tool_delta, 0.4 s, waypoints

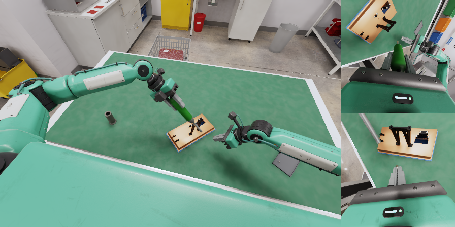R 225 639 296, -51 82 25, 59 12 79, 2. L 33 479 372, 64 71 -27, 70 -70 -17, 33. Base. Camera 772, 0 82 57, 100 0 0

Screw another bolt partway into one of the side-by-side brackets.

R552475509502505474498 L500500499499500500490 B500500500
